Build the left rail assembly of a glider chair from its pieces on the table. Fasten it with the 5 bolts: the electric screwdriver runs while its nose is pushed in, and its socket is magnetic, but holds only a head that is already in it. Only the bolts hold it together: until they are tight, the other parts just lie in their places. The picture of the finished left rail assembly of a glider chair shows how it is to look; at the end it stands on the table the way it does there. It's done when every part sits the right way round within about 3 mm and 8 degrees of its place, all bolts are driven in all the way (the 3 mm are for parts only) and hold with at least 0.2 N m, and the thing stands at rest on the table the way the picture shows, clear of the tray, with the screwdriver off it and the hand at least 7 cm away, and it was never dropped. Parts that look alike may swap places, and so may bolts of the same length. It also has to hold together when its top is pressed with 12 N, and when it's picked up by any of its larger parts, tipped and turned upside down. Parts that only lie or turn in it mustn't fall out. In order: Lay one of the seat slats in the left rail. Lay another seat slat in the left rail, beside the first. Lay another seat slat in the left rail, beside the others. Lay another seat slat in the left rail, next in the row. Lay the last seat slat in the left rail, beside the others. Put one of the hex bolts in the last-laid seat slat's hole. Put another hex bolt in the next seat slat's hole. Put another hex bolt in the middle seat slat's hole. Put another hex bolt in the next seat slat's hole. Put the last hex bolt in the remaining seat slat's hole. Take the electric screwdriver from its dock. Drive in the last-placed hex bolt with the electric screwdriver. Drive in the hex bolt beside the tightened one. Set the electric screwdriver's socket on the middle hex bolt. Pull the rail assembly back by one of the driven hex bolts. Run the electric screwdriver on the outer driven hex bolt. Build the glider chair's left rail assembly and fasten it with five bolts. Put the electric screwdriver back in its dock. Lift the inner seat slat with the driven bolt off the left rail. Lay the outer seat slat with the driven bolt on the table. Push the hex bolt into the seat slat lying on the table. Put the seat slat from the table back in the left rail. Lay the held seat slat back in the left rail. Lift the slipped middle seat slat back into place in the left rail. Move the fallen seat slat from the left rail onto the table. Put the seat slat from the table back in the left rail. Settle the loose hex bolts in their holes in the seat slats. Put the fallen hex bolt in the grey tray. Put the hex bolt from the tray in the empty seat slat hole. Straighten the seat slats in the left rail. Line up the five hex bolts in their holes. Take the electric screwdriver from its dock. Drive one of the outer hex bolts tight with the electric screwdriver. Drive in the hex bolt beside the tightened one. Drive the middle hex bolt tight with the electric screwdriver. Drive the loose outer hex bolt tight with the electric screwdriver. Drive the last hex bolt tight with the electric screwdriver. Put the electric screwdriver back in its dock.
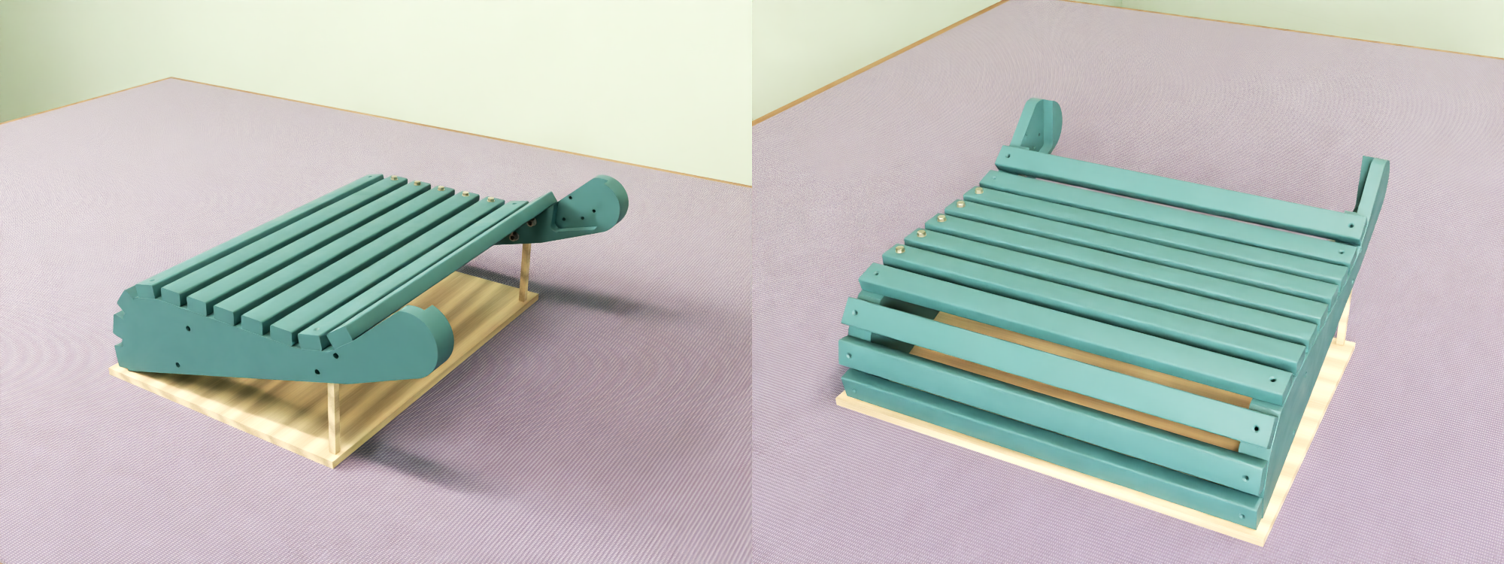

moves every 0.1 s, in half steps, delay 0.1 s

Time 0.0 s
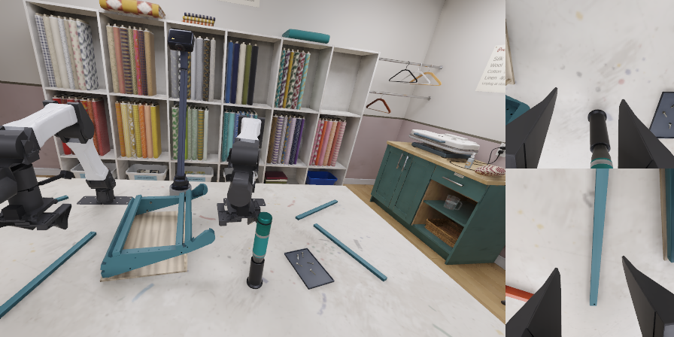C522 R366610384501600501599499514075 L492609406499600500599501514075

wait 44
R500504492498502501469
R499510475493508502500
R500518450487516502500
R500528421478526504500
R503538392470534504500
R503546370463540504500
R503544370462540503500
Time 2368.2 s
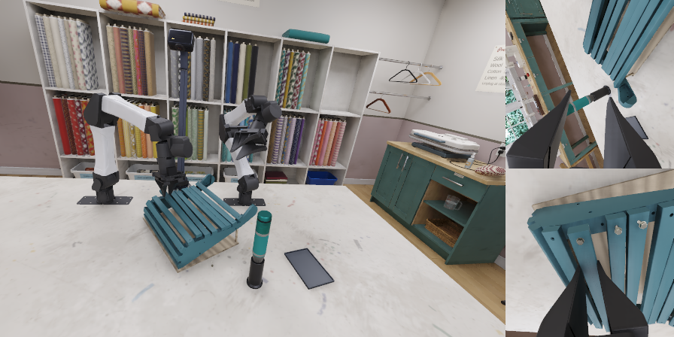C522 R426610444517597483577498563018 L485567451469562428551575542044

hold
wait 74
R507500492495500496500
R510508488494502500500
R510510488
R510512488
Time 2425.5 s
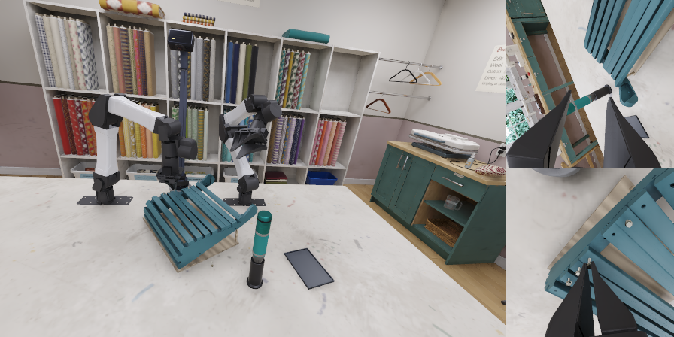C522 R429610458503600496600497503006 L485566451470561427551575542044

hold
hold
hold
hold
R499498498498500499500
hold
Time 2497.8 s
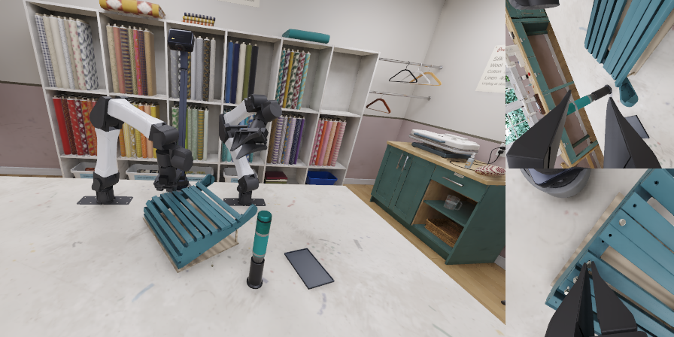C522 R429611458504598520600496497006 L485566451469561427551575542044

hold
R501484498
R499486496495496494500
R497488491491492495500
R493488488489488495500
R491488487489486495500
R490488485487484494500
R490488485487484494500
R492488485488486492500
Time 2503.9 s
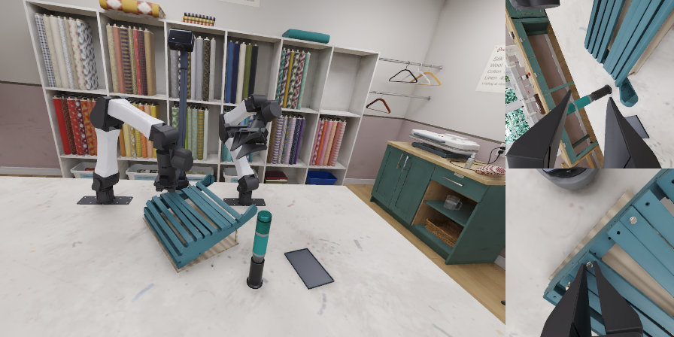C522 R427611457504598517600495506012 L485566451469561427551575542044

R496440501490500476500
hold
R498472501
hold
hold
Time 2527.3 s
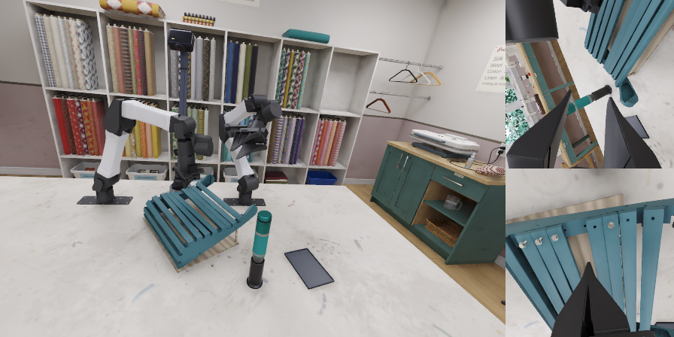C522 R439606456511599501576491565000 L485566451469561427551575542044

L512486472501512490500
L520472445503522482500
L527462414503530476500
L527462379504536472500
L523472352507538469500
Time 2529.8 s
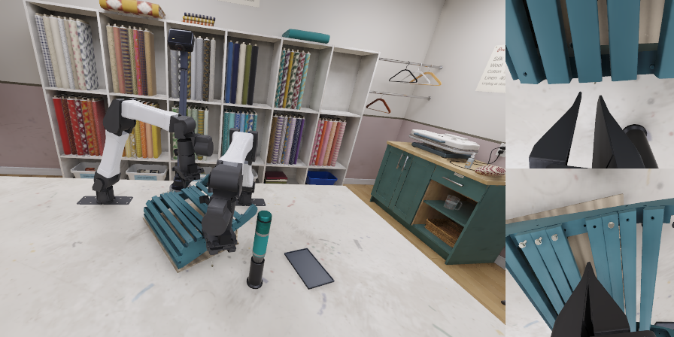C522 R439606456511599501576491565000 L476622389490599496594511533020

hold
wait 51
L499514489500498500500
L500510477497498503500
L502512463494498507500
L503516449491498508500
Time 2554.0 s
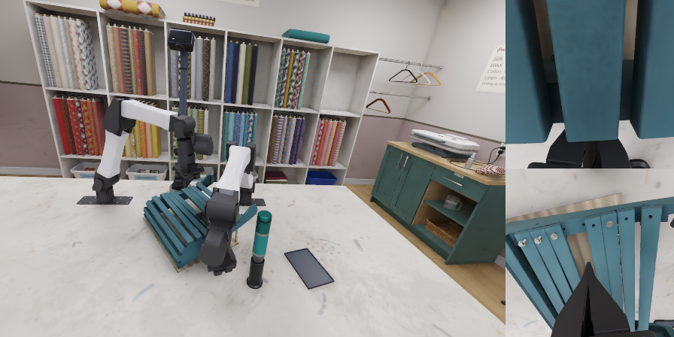C522 R440605456512599501576491565000 L476636392492599510592503540001

L493382473463500506500
L494384479463500506500
L494390486465500504500
L495396488467500505500
L496402493470500504500
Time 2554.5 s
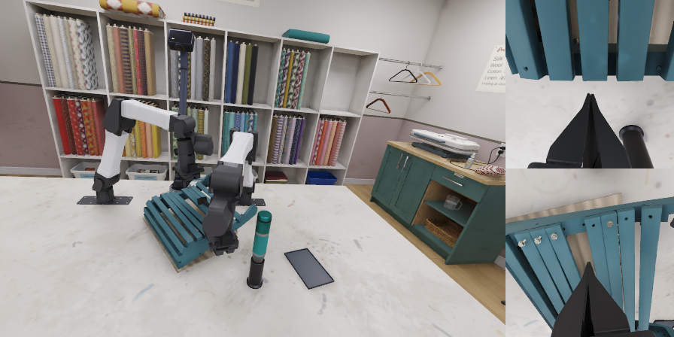C522 R440605456512599501576491565000 L476620388490599493591512539001

L497416495474500505500
L499434498
L499454498485500502500
hold
hold
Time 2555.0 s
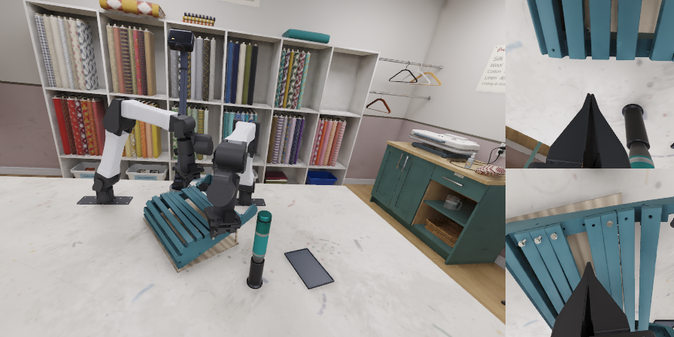C522 R440605456512599501576491565000 L476609388488598481591518537001

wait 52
L499478498
L507462498489502501500
L517438499484506499500
L531404501476512497500
L546370507466520494500
L565344513461526491500
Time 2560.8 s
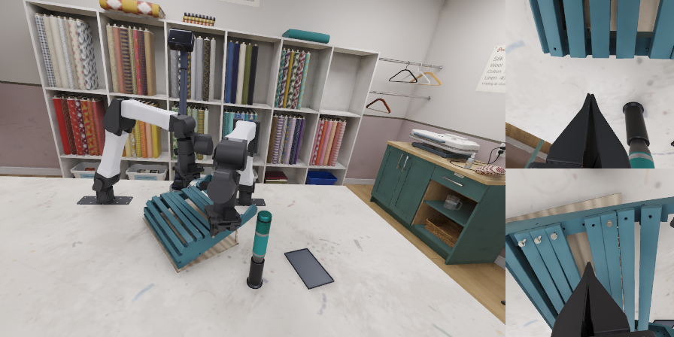C522 R440605456512599500576491565000 L476607388488597480592518536001

L587334522458530488500
L609350532464534481500
L629378542474536476500
L647424552488538471500
L656468557501540467500
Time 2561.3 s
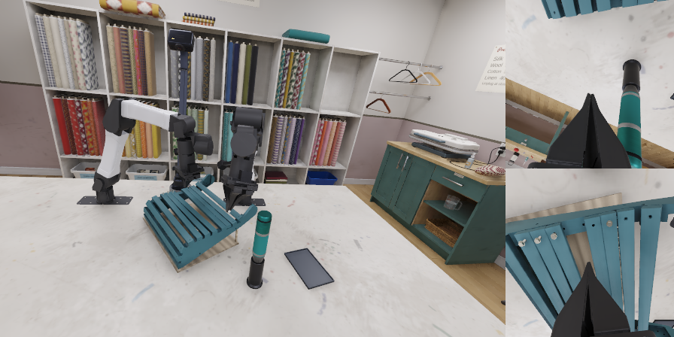C522 R440605456512599500576491565000 L489584388490591461596520521001

L646504549509540469500
L627528535514538473500
L606542523515536477500
L595556516516534480500
L600576513520536481500
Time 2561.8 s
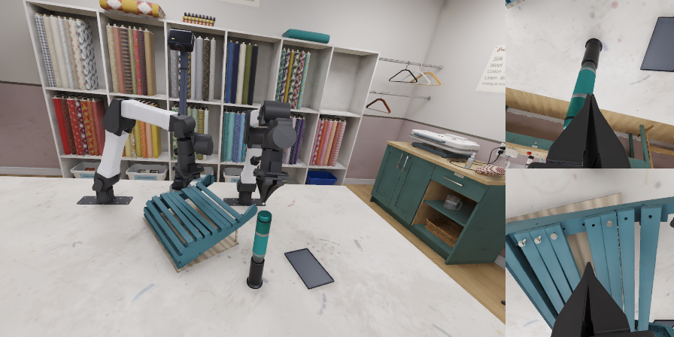C522 R440605456512599500576491565000 L512582394497593462600505507001

L615596513525538480500
L624618510527544481500
L629636507528548481500
L621648506528552481500
L611656506526556483500
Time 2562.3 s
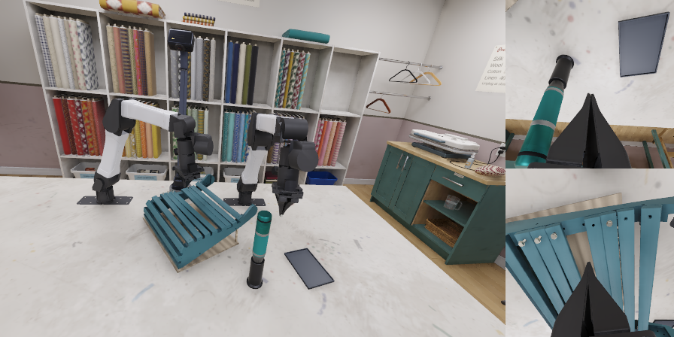C522 R440605456512599500576491565000 L528594397500596474600497491001

L598664508525560485500
L586666511523562486500
L572658511520560487500
L557644511517554491500
L543620509515542492500
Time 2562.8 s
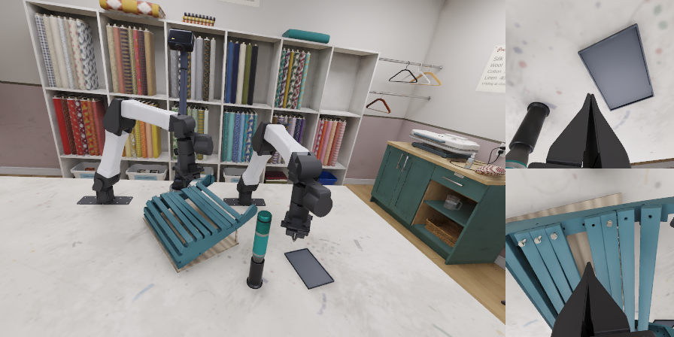C522 R440605456512599500576491565000 L542619401500599490593496464001

L530594503512530495500
L520574502511520499500
L513558504510512501500
L510548507512506501500
L507540510
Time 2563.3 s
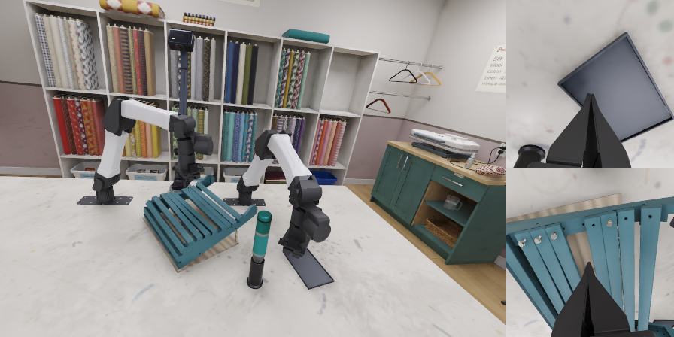C522 R440605456512599500576491565000 L546633402501600496586497448001

L507532512510502501500
L508522509508502500515
L509510505504502499513
L511500499501502498500
L510478495497498497500
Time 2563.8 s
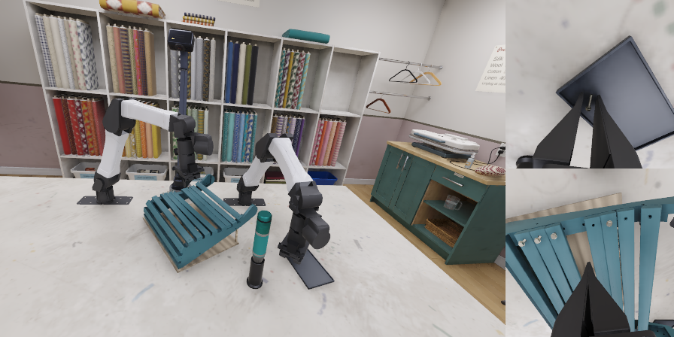C522 R440605456512599500576491565000 L546636403499600499585500447014

L511454491493494494500
L509440492491486495500
L507434496489476495500
L502446507491462495500
L497460518492450498500
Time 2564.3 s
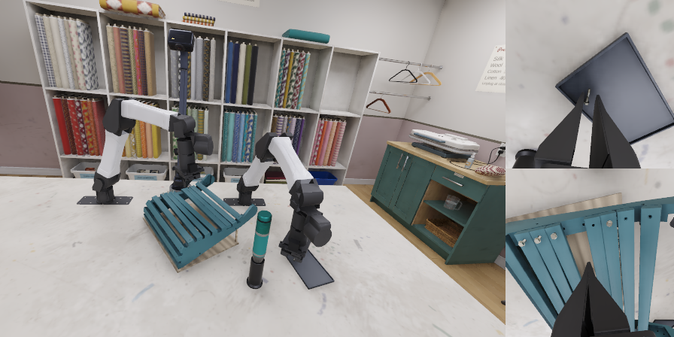C522 R440605456512599500576491565000 L546633402500600498587499450014

L493470523494440500500
L491478524493434502500
L486484525495430503500
L484486525494428505500
L484484518493428504500
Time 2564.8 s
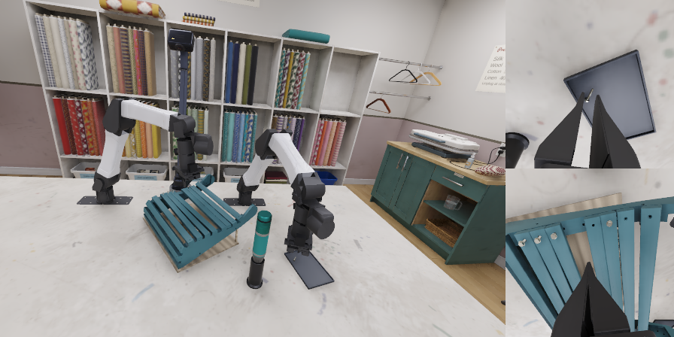C522 R440605456512599500576491565000 L545630405501600496597498475014

L485482514493428504500
L485482510491428502500
L486482506491428502500
L484484504491428502500
L485484502491426502500
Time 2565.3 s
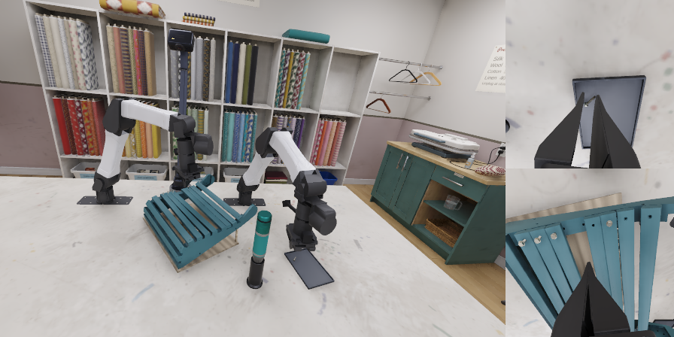C522 R440605456512599500576491565000 L543629407501600495600500509014

L487486500491426503500
L487486500491426503500
L488486499491426503500
L488486497491426503500
L489486495491426503500
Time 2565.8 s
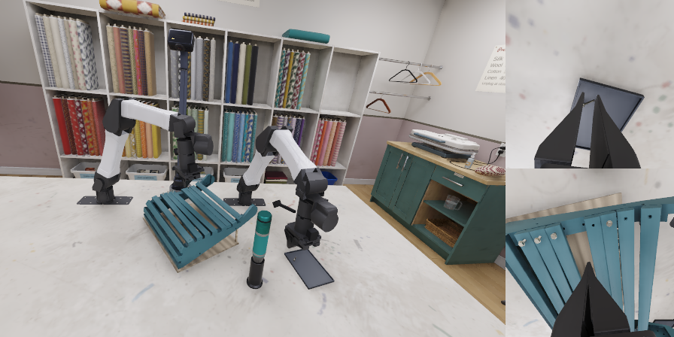C522 R440605456512599500576491565000 L541629408501600494590501543014

L490486493491426503500
L492486491491426503500
L492486491491426503500
L495486490491426503500
L497486489491428503500
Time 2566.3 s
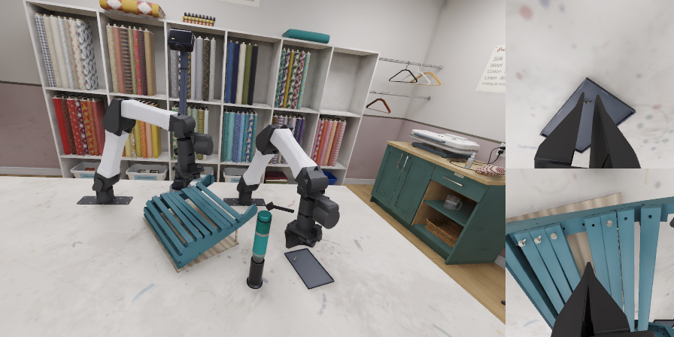C522 R440605456512599500576491565000 L540628407502600493570504571014

L498486487493428504500
L500486485493428504500
L500486485493426504500
L502486486491426503500
L504486487491426503500
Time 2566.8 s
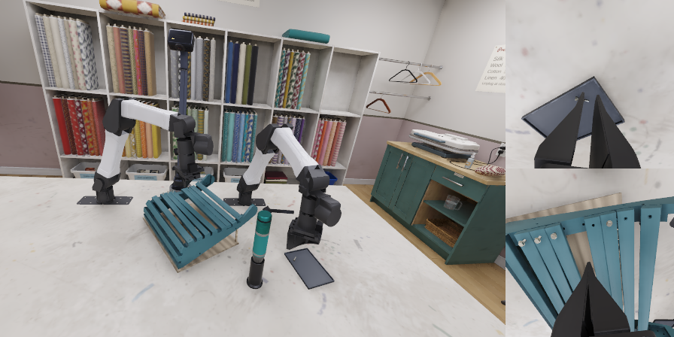C522 R440605456512599500576490565000 L540628406502600493542506591014

L508488486491426503500
L511488484491426503500
L513490485491426503500
L515490486491426502500
L517488486491426502500
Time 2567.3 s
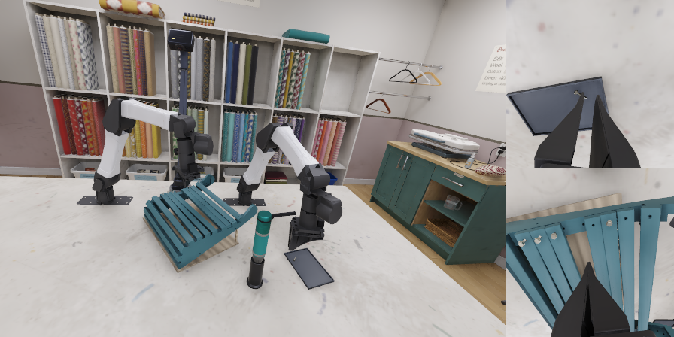C522 R440605456512599500576490565000 L540628405503600492508508599014

L519486487491426502500
L521486485491426502500
L524488488493426502500
L526490491494426500500
L526490491494426500500
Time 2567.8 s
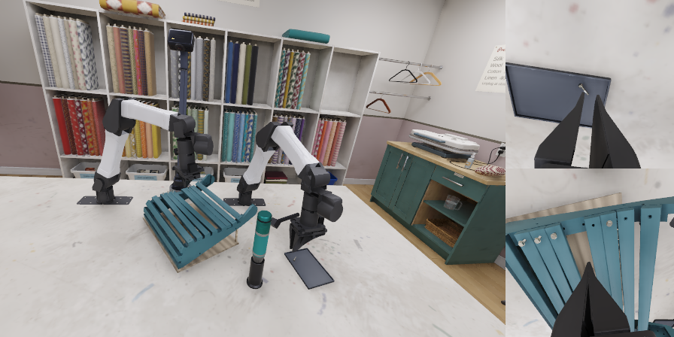C522 R440605456512599500576490565000 L542628403504600491473509596014

L527490493494426500500
L529490494492428500500
L531488494492430500500
L528490496492438500500
L526490495494448500500
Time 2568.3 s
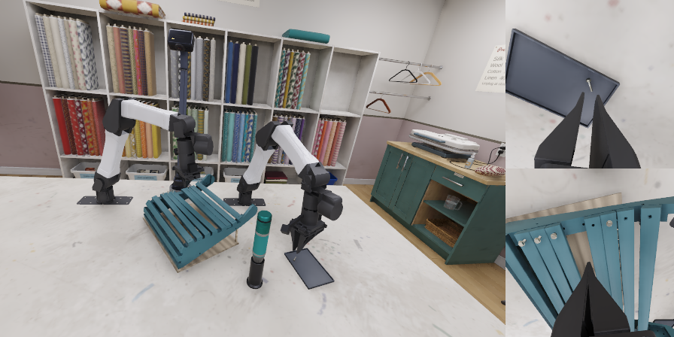C522 R440605456512599500576490565000 L545628402505600492442510581014

L520490495494460498500
hold
hold
hold
hold
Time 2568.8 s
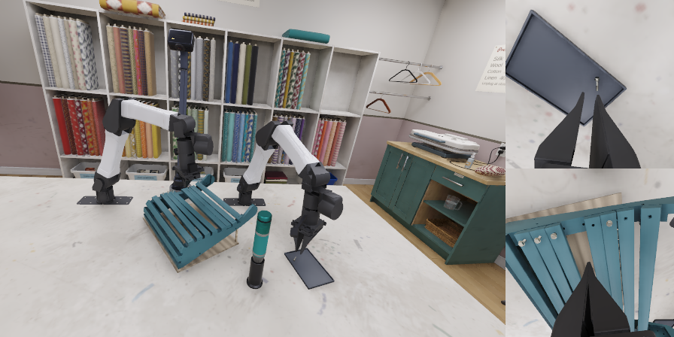C522 R440605456512599500576490565000 L547628401505599491429510569014

hold
hold
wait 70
L505494504
L504514507502494501500
L500534513509494505500
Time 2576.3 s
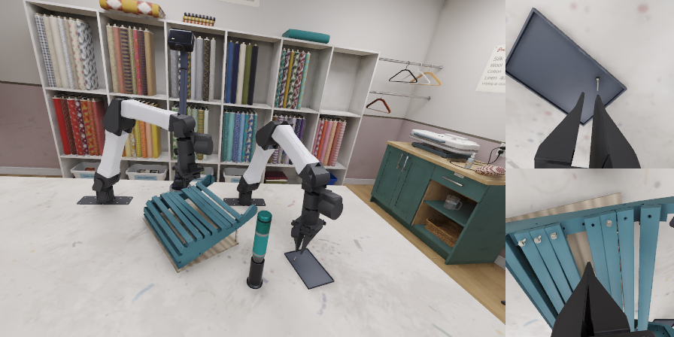C522 R440605456512599500576490565000 L547628401505599491428510568014

L497548516512492508500
L494558519514490510500
L491568522517492511500
L491568524517492511500
L492558521516494511500
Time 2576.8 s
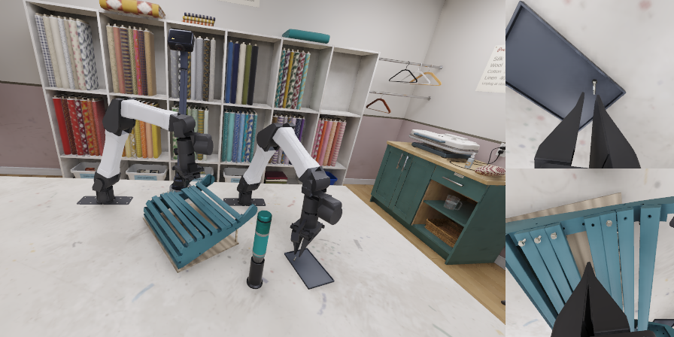C522 R440605456512599500576490565000 L546633403502600496426505567014

L495544517512494508500
L498534514
L499528512
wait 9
L499526510
L500520506505498504500
L499516504503500503486
L499514504
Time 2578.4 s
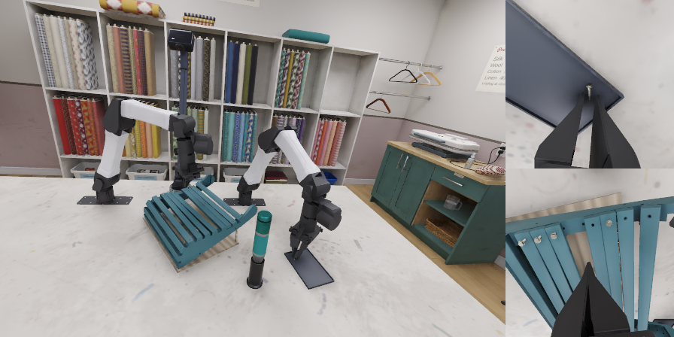C522 R440605456512599500576490565000 L546636404500600499425501567014

hold
hold
hold
hold
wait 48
R506490502500500494516 L501512504504500501500
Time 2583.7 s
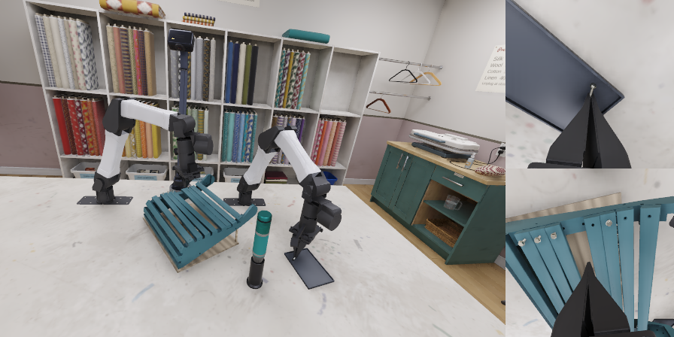C522 R440605456512599500576490565000 L546636404500600498425501567001

R513492500502504492500 L502488499500500500500
R524496495507510490500 L504458493495500496500
R545496490513516483500 L495432490492504498500
R567496486519524477500 L481408488490510499500
R586490477524530468500 L454390493486516506500
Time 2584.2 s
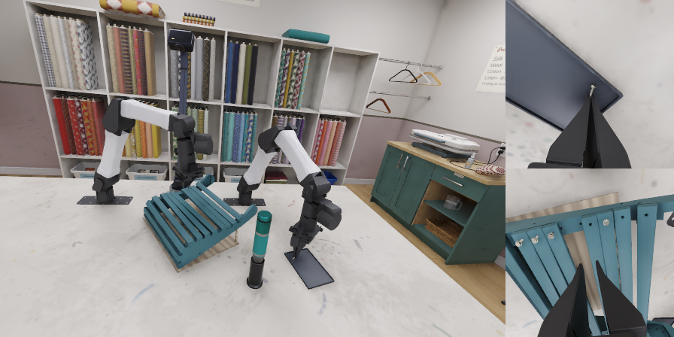C522 R441605456514599502577488563016 L545635404499600499426500567001

R601482469528534460500 L424382503481524513500
R610474466532534455500 L392380514480534519500
R611466462533536453500 L369384522476542524500
R611458457534534449500 L359388532473548528500
R609452455536534450500 L352398544473550529500
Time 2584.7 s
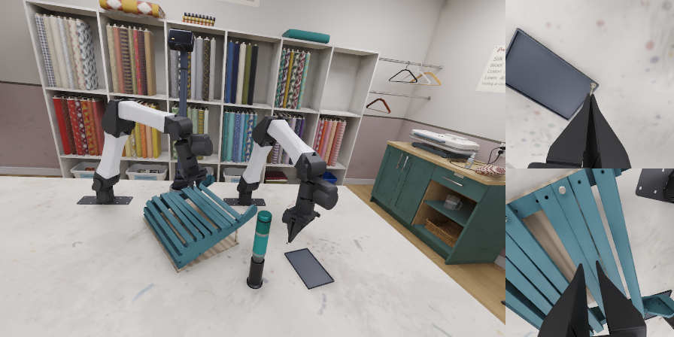C522 R452603450532594510582467546016 L535617403495599489434505575001

R605446449536532448500 L351406554474552530500
R602440443536530448500 L349412560473552529500
R599434433536528448500 L349418566473552529500
R593428425536528448500 L351422575471552529500
R586422419537524446500 L352430584471552529500
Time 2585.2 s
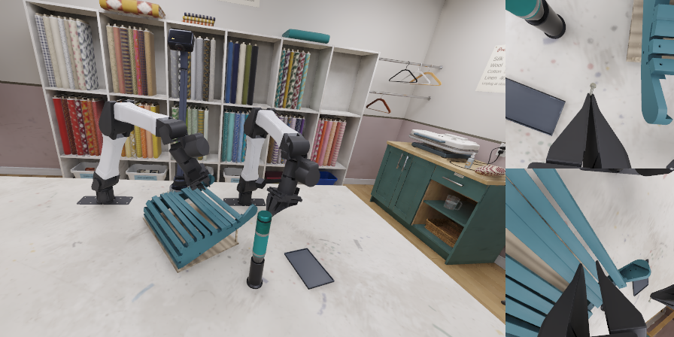C522 R465595441555582517578442525016 L514602410479595477454511588001

R577420416536522448500 L354440592470550531500
R564428425531516453500 L357452597472548531500
R551438440526510460500 L362464599474546532500
R539454459 L385474587476540531500
L409480569478532525500
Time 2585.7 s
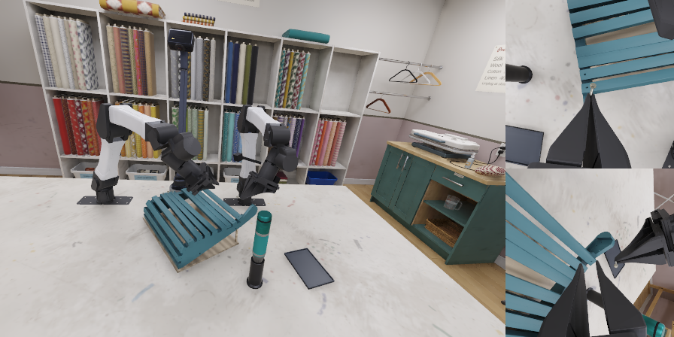C522 R474586428574564520565424506016 L492594424461587470474521594001

R522478490 L438486546484524520500
hold
R514490496504500493500
hold
hold
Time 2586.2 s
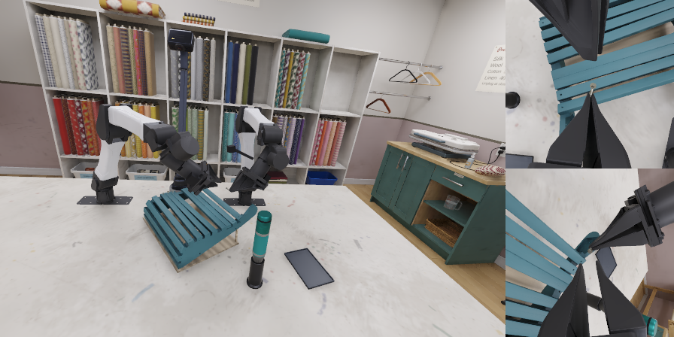C522 R476583427577560522561420503016 L484592430451581469482525595001

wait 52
R513510498502500499500
R518528503501502502500
R525542507501502504500
R535552510
R541558510
